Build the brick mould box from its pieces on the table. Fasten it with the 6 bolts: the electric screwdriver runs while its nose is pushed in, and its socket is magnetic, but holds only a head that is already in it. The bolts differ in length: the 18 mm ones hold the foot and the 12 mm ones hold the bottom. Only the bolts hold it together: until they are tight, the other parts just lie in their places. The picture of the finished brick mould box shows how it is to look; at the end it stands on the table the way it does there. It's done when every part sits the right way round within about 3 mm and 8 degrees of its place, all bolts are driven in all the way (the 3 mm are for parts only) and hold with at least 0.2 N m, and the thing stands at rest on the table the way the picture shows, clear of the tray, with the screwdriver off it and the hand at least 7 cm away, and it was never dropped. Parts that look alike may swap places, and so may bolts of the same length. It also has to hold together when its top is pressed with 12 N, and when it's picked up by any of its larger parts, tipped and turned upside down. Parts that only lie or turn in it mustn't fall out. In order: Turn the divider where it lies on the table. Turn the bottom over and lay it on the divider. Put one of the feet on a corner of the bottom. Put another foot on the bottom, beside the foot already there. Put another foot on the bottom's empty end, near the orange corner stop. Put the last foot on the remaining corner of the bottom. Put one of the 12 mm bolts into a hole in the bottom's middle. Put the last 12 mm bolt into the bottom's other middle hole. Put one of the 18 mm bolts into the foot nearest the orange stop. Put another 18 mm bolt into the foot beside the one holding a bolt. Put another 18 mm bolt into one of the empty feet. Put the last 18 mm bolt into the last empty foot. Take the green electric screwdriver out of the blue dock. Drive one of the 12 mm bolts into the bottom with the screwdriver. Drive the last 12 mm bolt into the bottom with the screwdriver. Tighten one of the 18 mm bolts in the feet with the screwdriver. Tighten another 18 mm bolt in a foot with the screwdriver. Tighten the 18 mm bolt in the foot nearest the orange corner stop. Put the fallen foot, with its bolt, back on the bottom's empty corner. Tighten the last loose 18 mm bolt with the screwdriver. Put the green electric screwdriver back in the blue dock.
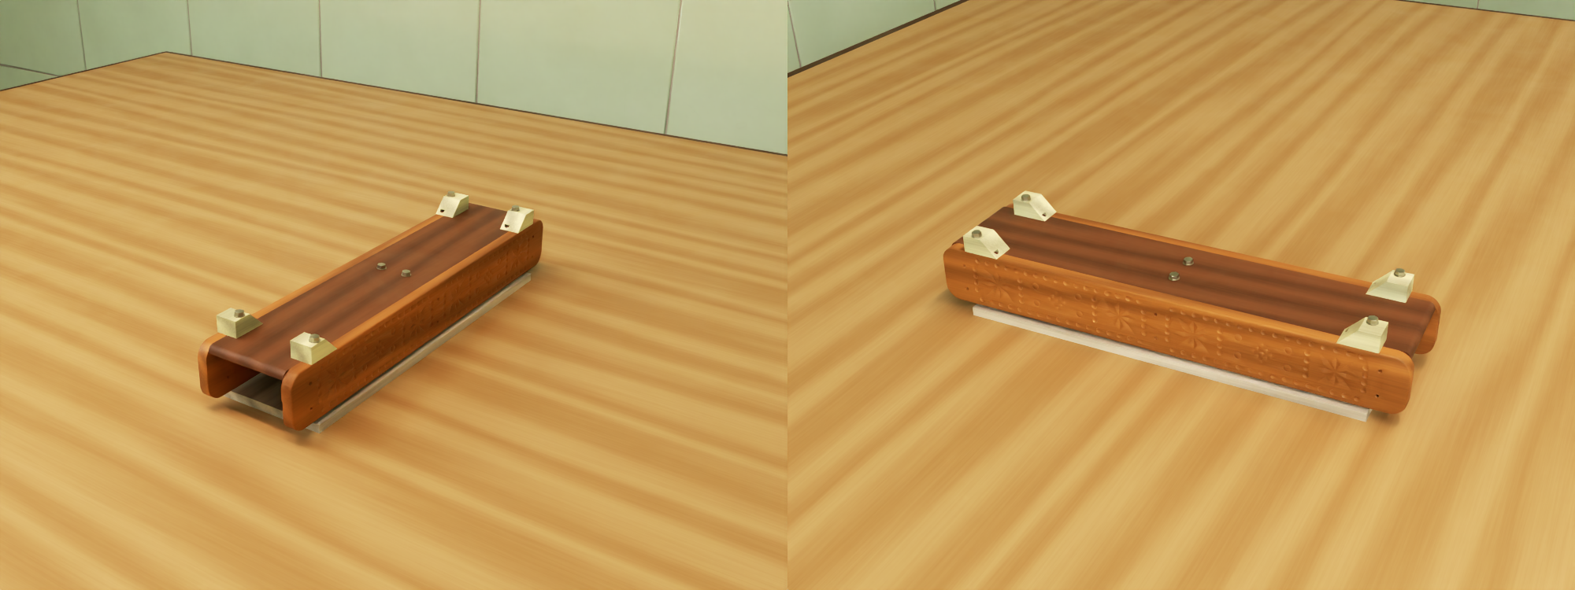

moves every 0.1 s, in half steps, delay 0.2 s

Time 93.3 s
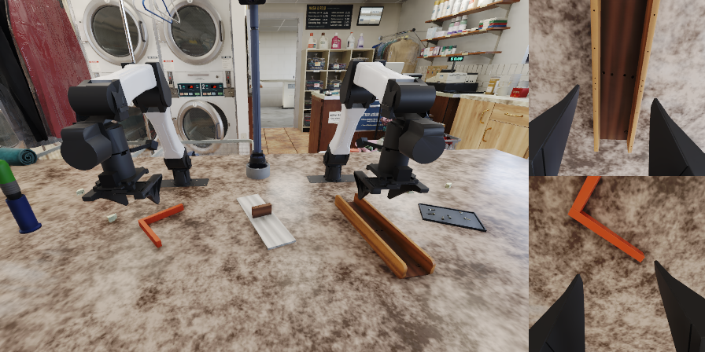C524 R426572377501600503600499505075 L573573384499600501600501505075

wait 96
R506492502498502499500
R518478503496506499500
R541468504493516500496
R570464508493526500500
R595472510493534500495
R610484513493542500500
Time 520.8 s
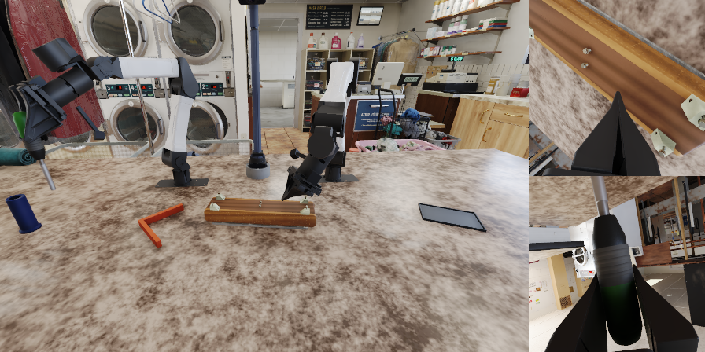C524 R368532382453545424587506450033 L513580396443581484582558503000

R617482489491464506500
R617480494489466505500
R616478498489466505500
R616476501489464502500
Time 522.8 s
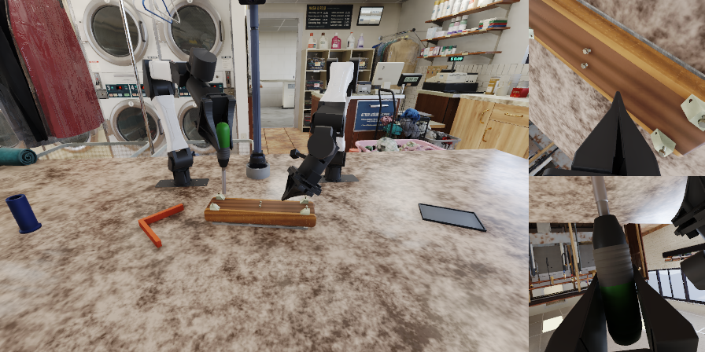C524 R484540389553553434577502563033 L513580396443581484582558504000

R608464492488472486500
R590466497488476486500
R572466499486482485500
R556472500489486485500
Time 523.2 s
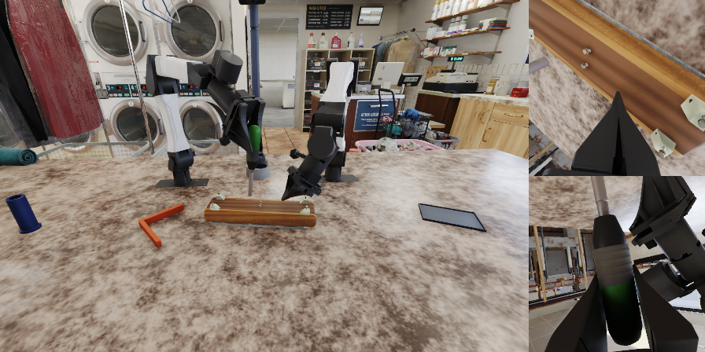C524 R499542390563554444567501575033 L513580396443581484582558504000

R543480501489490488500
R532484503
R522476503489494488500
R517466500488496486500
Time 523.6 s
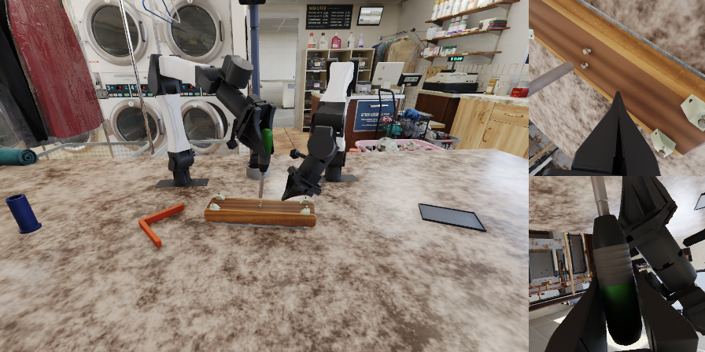C524 R506545392567553448561500579033 L513580396443581484582558504000

hold
hold
R515452493
hold
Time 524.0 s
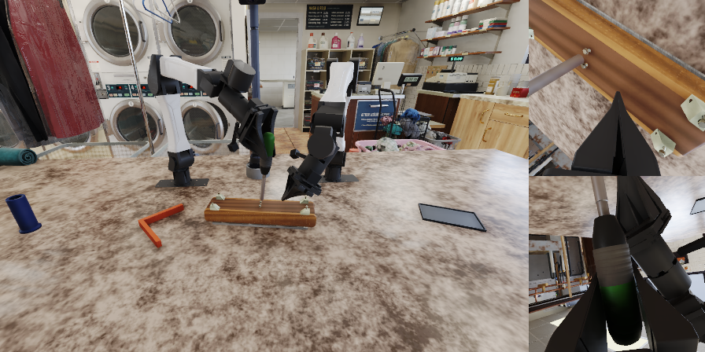C524 R507547393567554449560500580033 L513580396444581484582558504000

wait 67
R514456490488498486500 L498510503
R515468489491498489500 L500516500502502501500
R518478488492498490500 L502522501
R518482491494498491500 L502524501
R517482493 L505526503501500498500
R514480490 L514534505505500493500
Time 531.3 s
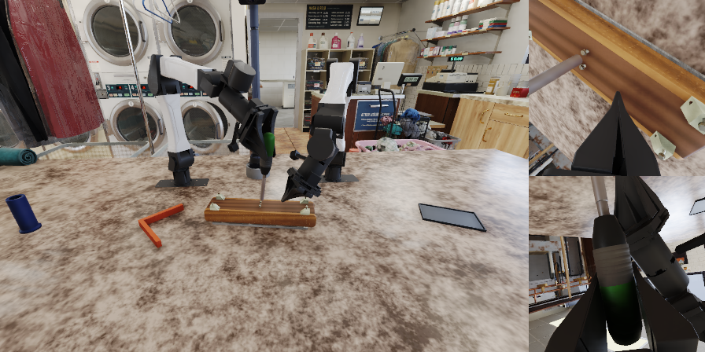C524 R507548393567555450560500580033 L514582396443581485582558503000

R514480490492500490500 L521542508506500487500
R517478493492500490500 L525548513507500483500
R517474490492500490500 L532558517509498477500
R517476490 L540566520511498474500
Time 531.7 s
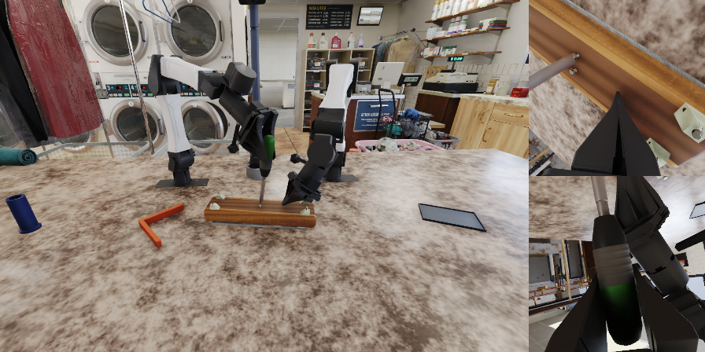C524 R507549394567556450560500580033 L514584396444582485582557504000

L546572522512498472500
R514480490494500491500 L544572524
R512480494
R509476497
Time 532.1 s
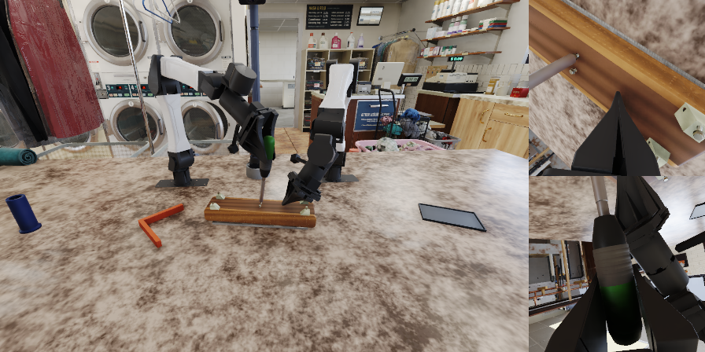C524 R506549394566556450560500580033 L514585396445582485583556504000

R506474499
R504478501
R502480501495500494500
R499482502
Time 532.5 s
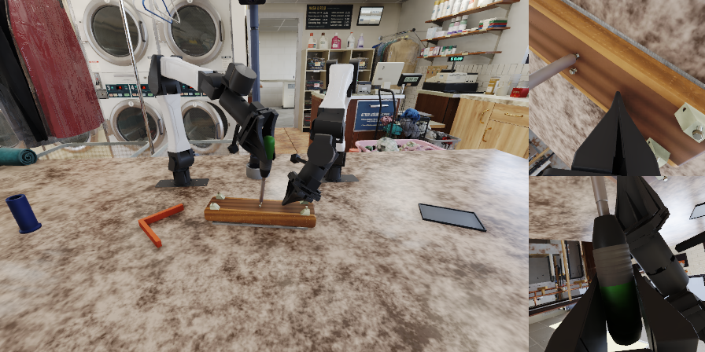C524 R506549394566556450560500580033 L514585396445582485582556504000

R498482503496500495500
R498484503
R498486503
hold
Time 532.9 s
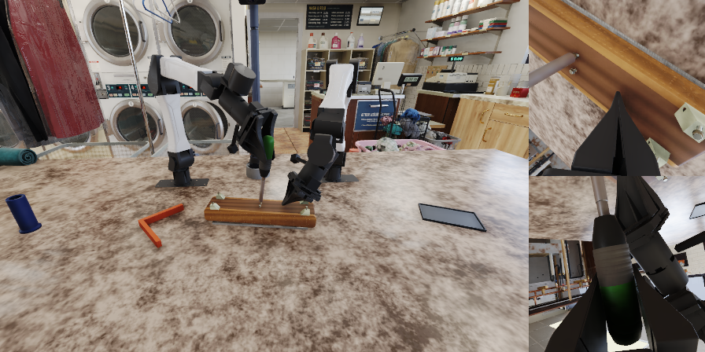C524 R506549394567556450560500580033 L514585396445582485582556504000

hold
hold
hold
hold
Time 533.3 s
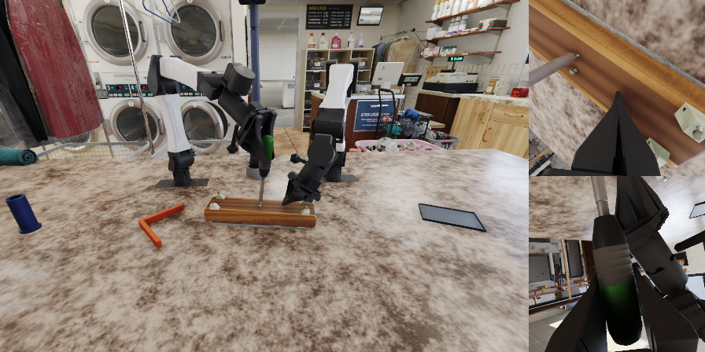C524 R506549394567555450560500580033 L514585396445582485582556504000

hold
hold
hold
hold
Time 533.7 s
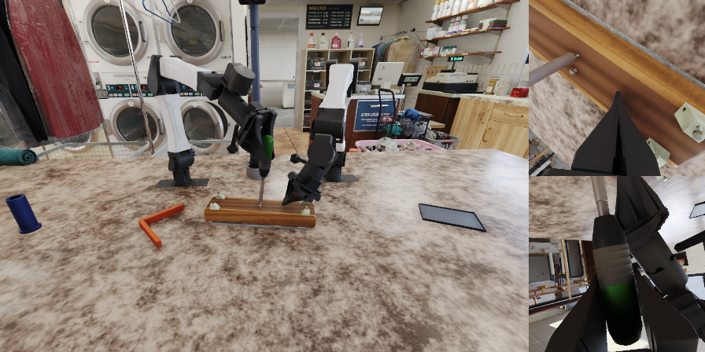C524 R506549394567555450560500580033 L514585396445582485582556504000

hold
hold
hold
hold
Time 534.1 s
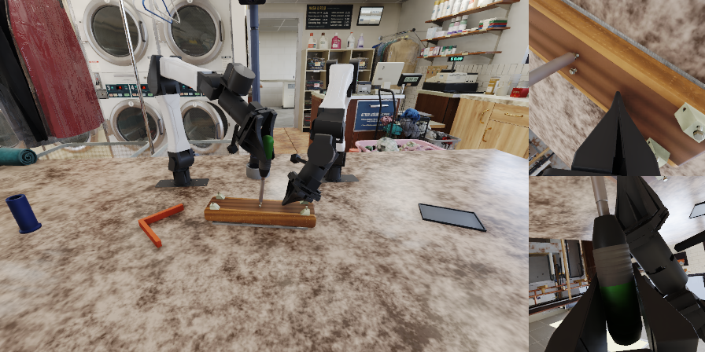C524 R506549394567555450560500580033 L514585396445582485582556504000

hold
hold
hold
hold
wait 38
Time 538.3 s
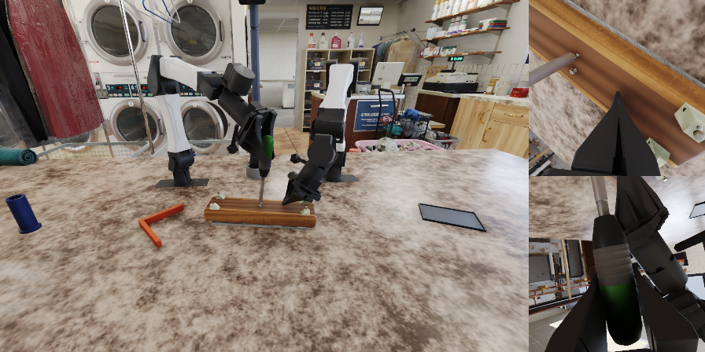C524 R506549394567555450560500580033 L514585396445582485582557504000

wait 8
R499484502
R504466498494500491500
R513438492487500484500
R521430490485500482500
R527438485
R529442483487498484500
R525450486
R520458489490500486500
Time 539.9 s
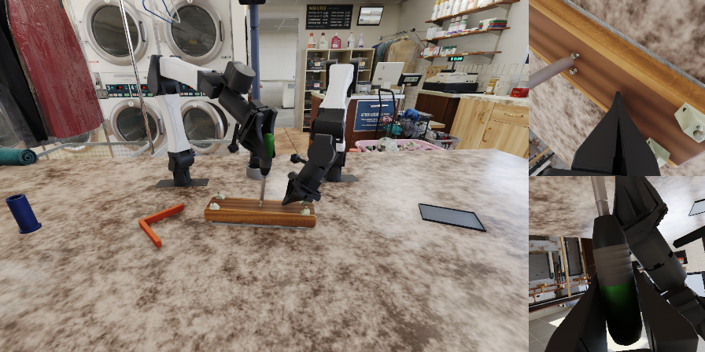C524 R507547394568554449560500580033 L514585396444582485582557504000

R511466491491500489500
R510474492492500490500
R512482494494500491500
R513484492
R513482492494500491500
hold
